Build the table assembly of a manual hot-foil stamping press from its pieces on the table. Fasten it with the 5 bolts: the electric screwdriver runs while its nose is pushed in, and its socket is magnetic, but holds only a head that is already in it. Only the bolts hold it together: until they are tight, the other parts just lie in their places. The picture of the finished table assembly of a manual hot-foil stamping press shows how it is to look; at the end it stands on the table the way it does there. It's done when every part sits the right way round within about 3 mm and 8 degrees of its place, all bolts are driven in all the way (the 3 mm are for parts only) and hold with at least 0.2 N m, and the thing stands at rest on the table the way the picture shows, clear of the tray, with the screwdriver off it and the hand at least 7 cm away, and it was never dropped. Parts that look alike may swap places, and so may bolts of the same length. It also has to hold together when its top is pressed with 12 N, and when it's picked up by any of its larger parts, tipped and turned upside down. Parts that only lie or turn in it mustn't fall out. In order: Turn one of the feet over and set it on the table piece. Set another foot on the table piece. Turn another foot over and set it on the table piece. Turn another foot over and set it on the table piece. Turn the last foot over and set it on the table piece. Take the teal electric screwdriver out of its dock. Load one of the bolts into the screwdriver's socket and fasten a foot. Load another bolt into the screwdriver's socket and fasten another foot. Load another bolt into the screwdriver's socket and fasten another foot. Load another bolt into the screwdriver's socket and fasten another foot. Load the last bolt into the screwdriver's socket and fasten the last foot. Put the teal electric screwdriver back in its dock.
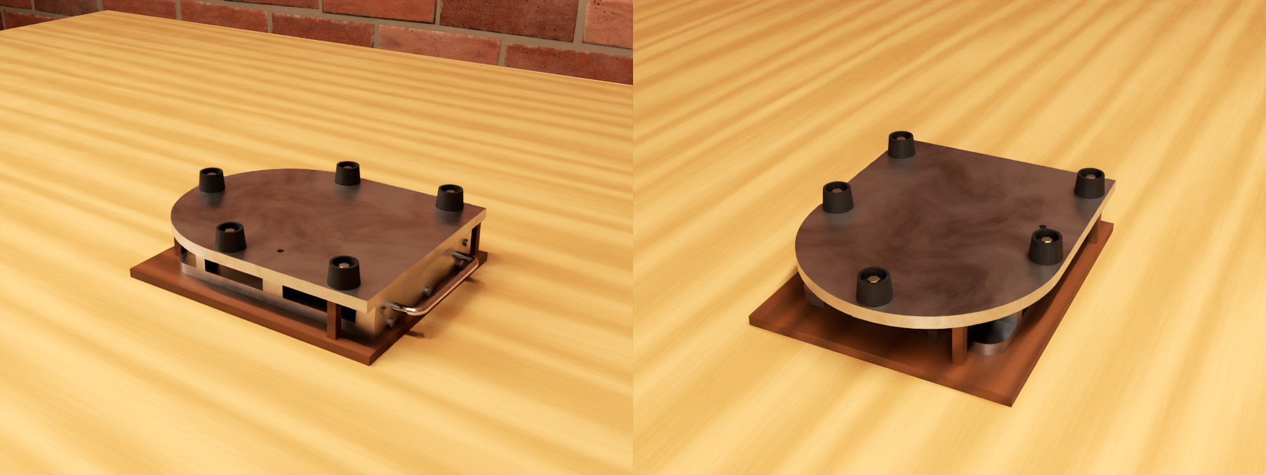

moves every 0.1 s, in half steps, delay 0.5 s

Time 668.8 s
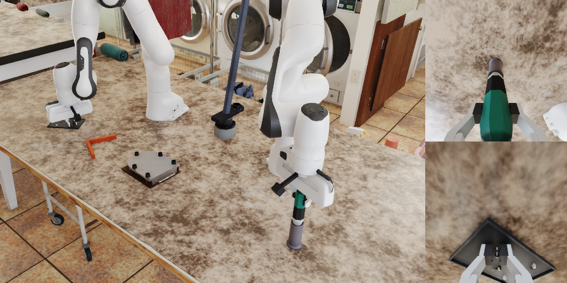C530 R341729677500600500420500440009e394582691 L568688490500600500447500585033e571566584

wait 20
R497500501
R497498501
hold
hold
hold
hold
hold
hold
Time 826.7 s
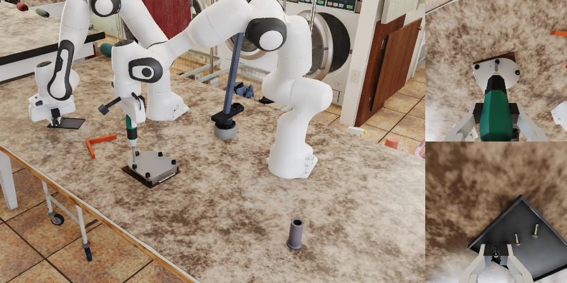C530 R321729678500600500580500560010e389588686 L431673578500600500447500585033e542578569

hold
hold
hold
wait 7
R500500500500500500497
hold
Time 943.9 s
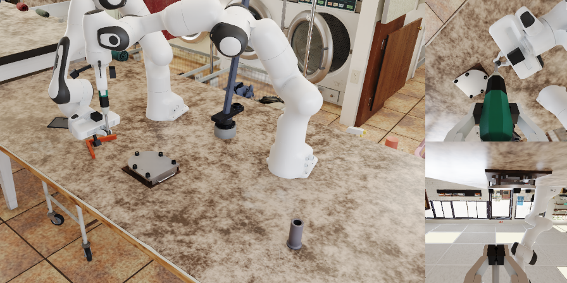C530 R401701608576515437564501577002e392585685 L401657609499600500468500595033e519590589

L500504500502516501500
L500504500502524501500
L500500500
hold
hold
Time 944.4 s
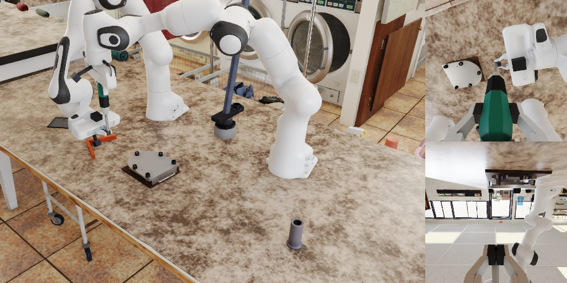C530 R401701608576515437564501577002e392585685 L401657609500600499438500578033e519590590

hold
hold
hold
hold
hold
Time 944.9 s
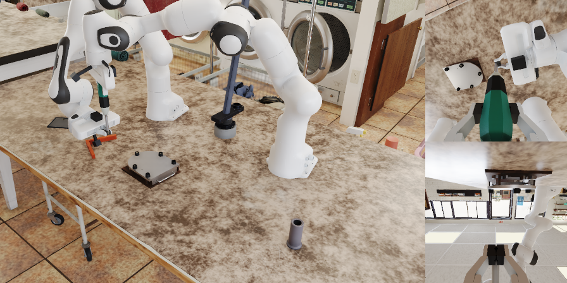C530 R401701608576515437564501577002e392585685 L401657609499600500447500585033e519590590

hold
hold
hold
hold
hold
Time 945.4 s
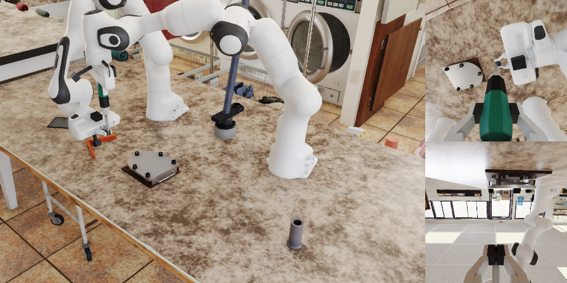C530 R401701608576515437564501577002e392585685 L401657609499600500447500585033e519590589

hold
hold
hold
hold
hold
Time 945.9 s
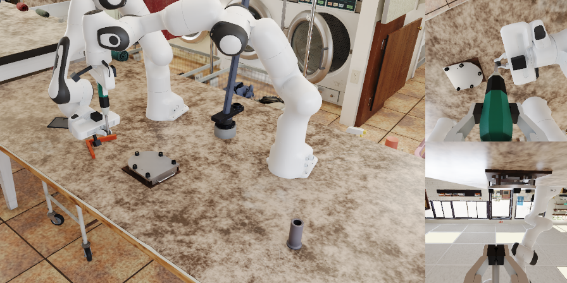C530 R401701608576515437564500577002e392585685 L401657609500600500447500585033e519590589

hold
hold
hold
L500498500
L500494500
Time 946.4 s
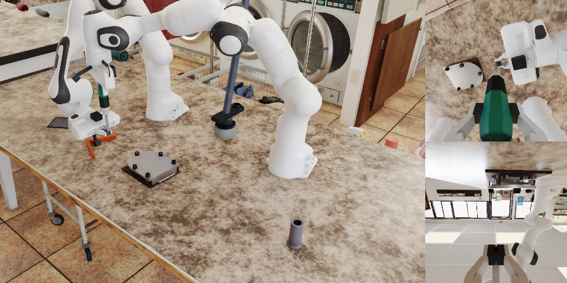C530 R401701608576515437564500577002e392585685 L401657608500600500447500585033e519590589

hold
hold
L500498500
L500500500499504502500
L500500500499518502500
L501500498500532500500
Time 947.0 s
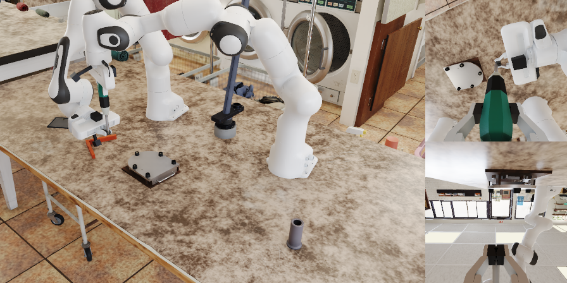C530 R401700608576515437564501577002e392585685 L401657608500600500447500585033e519590589

L501500498500538500500
L500500500499538502500
L500500500499538502500
L500498500502538501500
L500498500500538500500
L499498502500538500500
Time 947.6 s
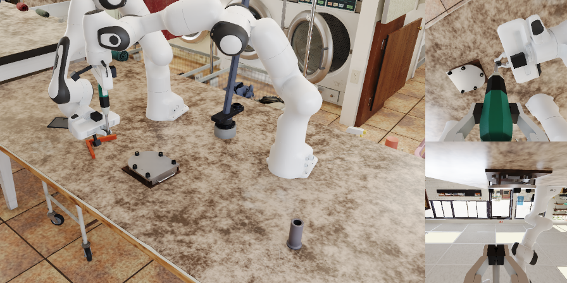C530 R401700608576515437564500577002e392585685 L401657608499600500462500592033e519590589

L500498500500538500500
L500498500502538501500
L499498502499538502500
L499498502500536500500
L500498500502536501500
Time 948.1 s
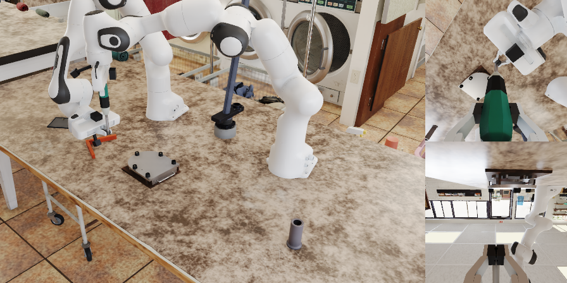C530 R401700608576515437564500577002e392585685 L401657609499600500498500600033e519590587

L500498500502538501500
L499498502502538501500
L499498502502538501500
L498498499502538501500
L498498499502538501500
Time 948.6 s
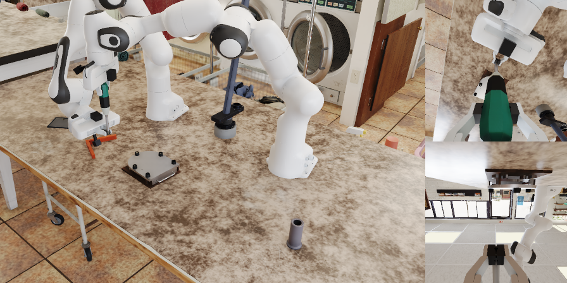C530 R401700608576515437564500577002e392585686 L401657609499600500530500595033e519591586

L499498502502538501500
L500500500502530501500
L500500500502502501500
L500502500502478501500
L500500500500480500500
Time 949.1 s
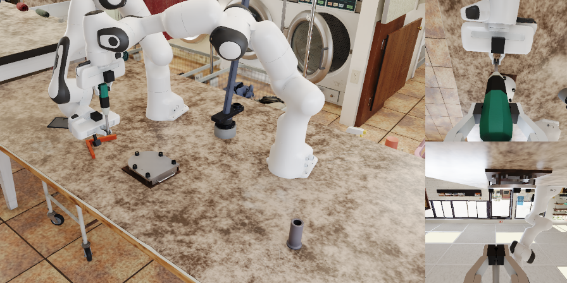C530 R401700608576515437564500577002e392585686 L401657608499600501562500578033e519591584

hold
hold
hold
hold
hold
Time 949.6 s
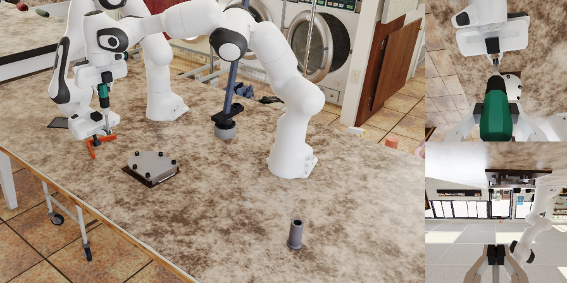C530 R401701608576515437564500577002e392585685 L401657608499600501570500572033e519591584

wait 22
R500500500500500500520
hold
hold
hold
hold
hold
hold
hold
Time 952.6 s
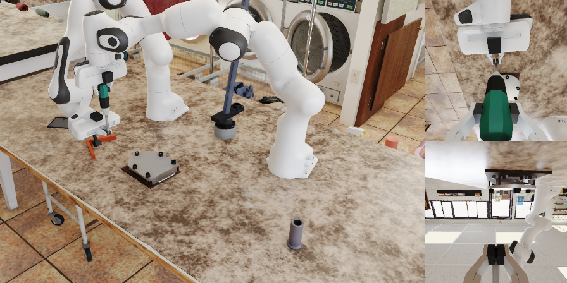C530 R401700608576515437564500577016e392585685 L401657608499600501569500572033e519591584

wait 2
R499500502 L503496499
R492498507 L508494493
R481496517 L518494482
R463500536504500502500 L535498464
R452504550508500506503 L553504450
R444506562515502514500 L562510436
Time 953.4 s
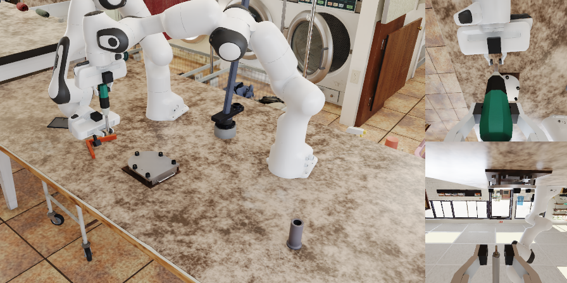C530 R401701608576515437564500577022e392585685 L401657608499600501569500572033e519591584

R441508567522502519497 L566514427
R438512565527502522500 L571516425
R439518562529502523497 L574514429
R442518561530502525500 L570514432
R444518562530502525500 L568516428
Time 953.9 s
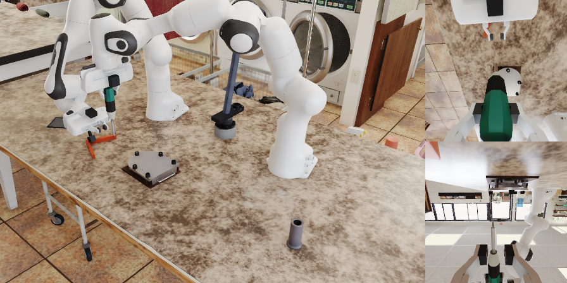C530 R391701619575522437565499576025e393583690 L412658598498600501569500572033e529583581

R443516559530502525500 L569520426
R443516559529504527500 L568522428500500500500
R442516561529504527500 L559528442
R443518564529504527503 L547530458
R446520563527504526500 L528530478
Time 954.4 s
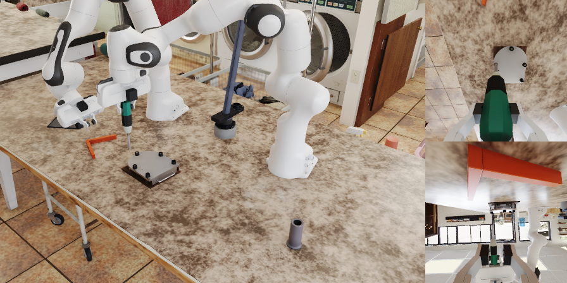C530 R375705636565552445567493574018e400577694 L430663578499600501569500572033e545573582

R448518562527506526496 L513522491
R448518562529506527500 L505512498
R446516561529506527496
R445514560526506528500
R445514560526506528500
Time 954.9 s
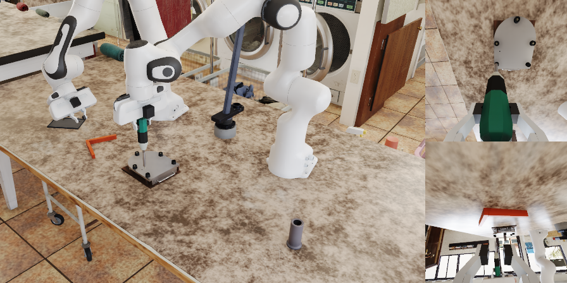C530 R360709653548578459572491569021e404575697 L444671565498600501569500572033e552570584

R445514560526506528500
R443516564526506528500
R441518567526506530500
R442522565523506526500
R446530556517504519500
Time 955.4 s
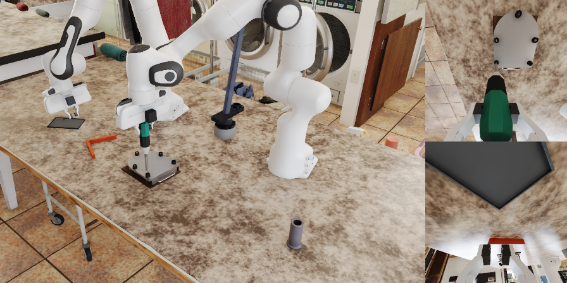C530 R346713669525594478578493562014e404574697 L445673564498600501569500572033e551570584

R453538546512502512500
R473538529505502507500
R489528513
R496516503
hold
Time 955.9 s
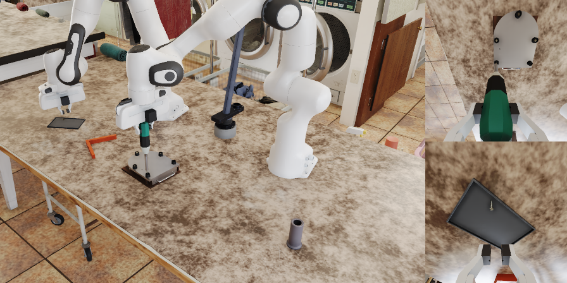C530 R330718686503600497582499557014e398578696 L445673564498600501569500572033e551570584

hold
hold
hold
hold
hold
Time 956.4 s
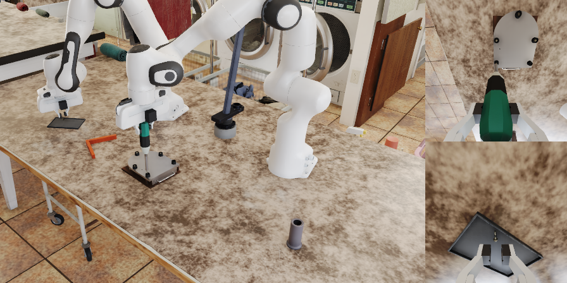C530 R327725690500600500583500556014e392582694 L445673564498600501569500572033e551570584

hold
hold
hold
hold
hold
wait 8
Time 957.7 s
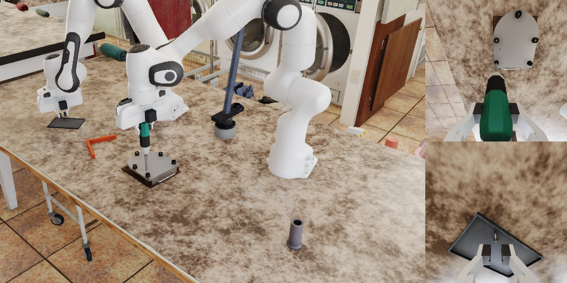C530 R327725690500600500583500556014e392582694 L445673564498600501569500572033e551570584

hold
hold
hold
hold
hold
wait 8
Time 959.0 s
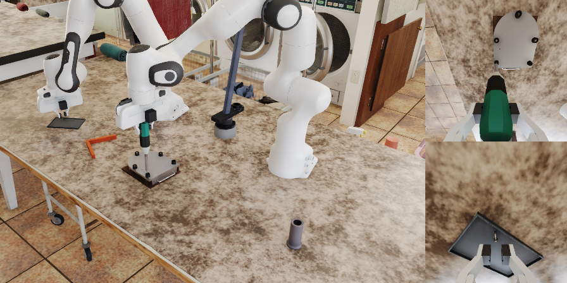C530 R327725690500600500583500556014e392582694 L445673564498600501569500572033e551570584

hold
hold
hold
hold
hold
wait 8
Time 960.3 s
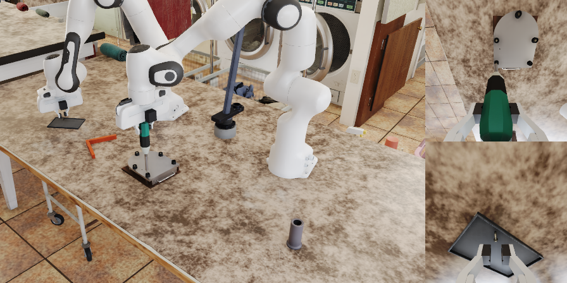C530 R327725690500600500583500556014e392582694 L445673564498600501569500572033e551570584

hold
hold
hold
hold
hold
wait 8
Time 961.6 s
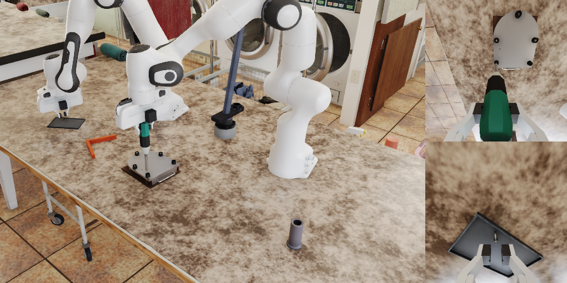C530 R327725690500600500583500556014e392582694 L445673564498600501569500572033e551570584

hold
hold
hold
hold
hold
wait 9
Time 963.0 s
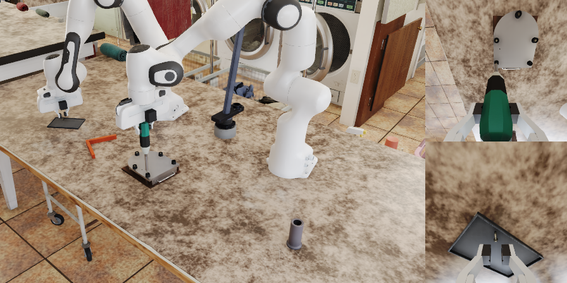C530 R327725690500600500583500556014e392582694 L445673564498600501569500572033e551570584

hold
R500500500500500500486
R498502499500496500500
R498506499
R497510501500496500500
R499510502
R500508500
R500506500
hold
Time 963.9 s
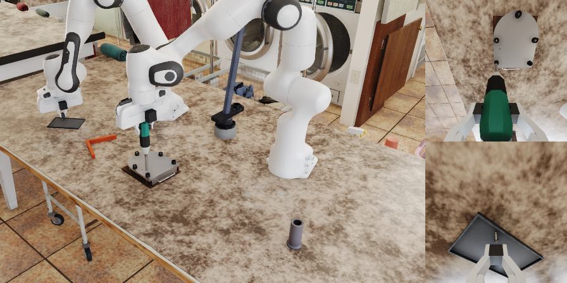C530 R326725690500600500582500558000e392582694 L445673564498600501569500572033e551570584

R499502502
hold
hold
hold
hold
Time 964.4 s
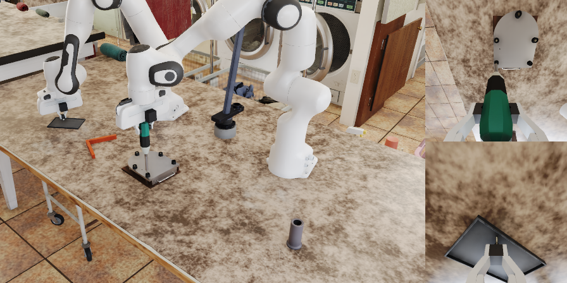C530 R326727690500600500581500559000e390584694 L445673564498600501569500572033e551570584

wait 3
R500502500
hold
R500502500
R500502500
hold
R502502496
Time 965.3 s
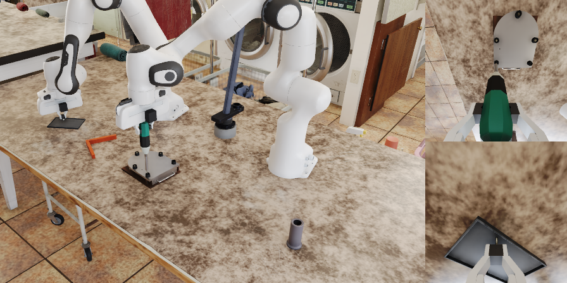C530 R326727690500600500581500559000e390584694 L445673564498600501569500572033e551570584

R506502492
R508502488
R508502488
R508502488
R510502489
R510502489
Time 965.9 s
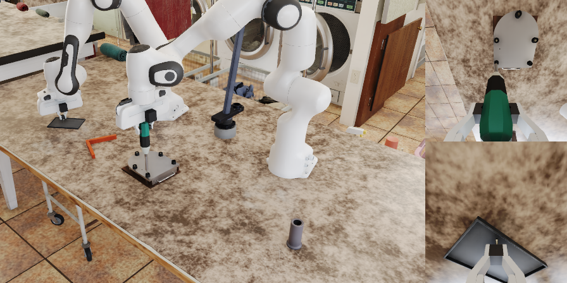C530 R326728690500600500581500558000e390584694 L445673564498600501569500572033e551570584

R508502488
R508502488
R507502490
R505502494
hold
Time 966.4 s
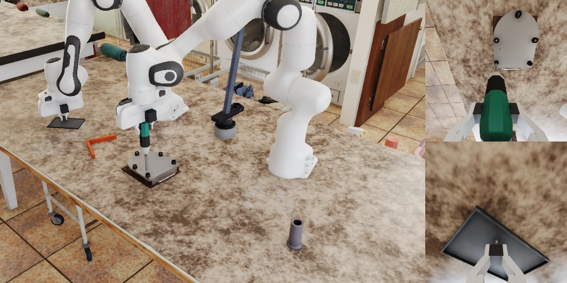C530 R329728687500600500581500558000e391584692 L445673564498600501569500572033e551570584

hold
hold
Re502502487
hold
R500500500500500500514
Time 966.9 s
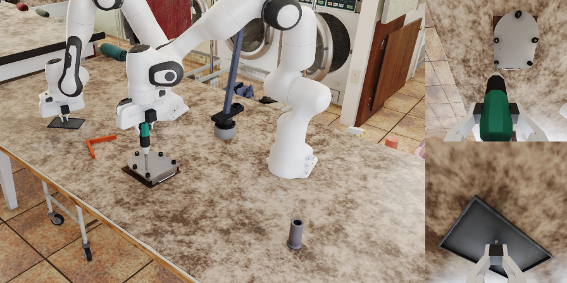C530 R330728685500600500581500558000e391583692 L445673564498600501569500572033e551570584

R498494504500500500507
R498486504500500500514
R494482508
R489486513
R490492511
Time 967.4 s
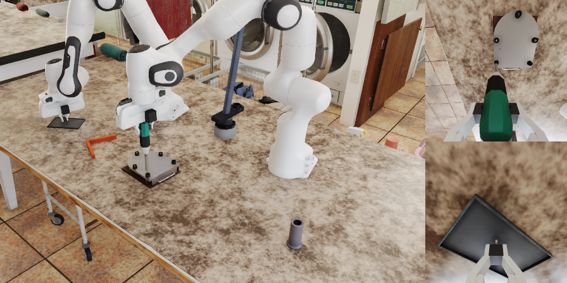C530 R330728685500600500581500559000e392583690 L445673564498600501569500572033e551570584

R496496505
hold
hold
hold
hold
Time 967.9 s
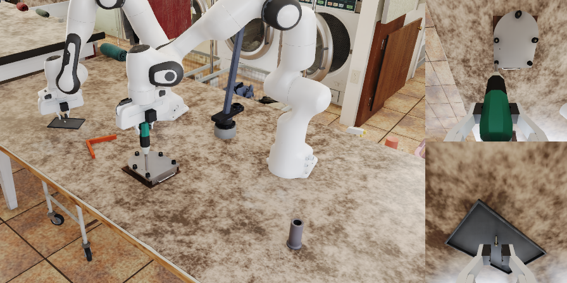C530 R328725687500600500581500559014e394582692 L445673564498600501569500572033e551570584

hold
hold
hold
hold
hold
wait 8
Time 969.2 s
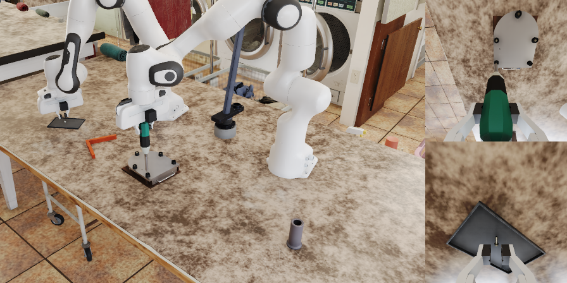C530 R328724687500600500581500559014e394582692 L445673564498600501569500572033e551570584

hold
hold
hold
hold
hold
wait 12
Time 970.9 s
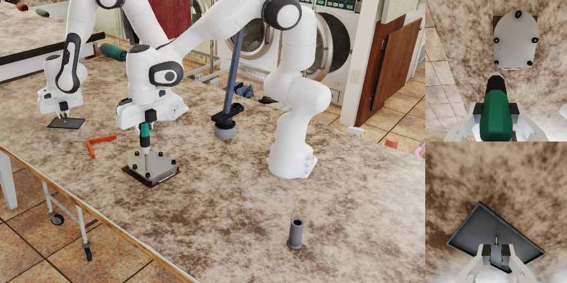C530 R328724687500600500581500559014e394582692 L445673564498600501569500572033e551570584

hold
hold
hold
hold
hold
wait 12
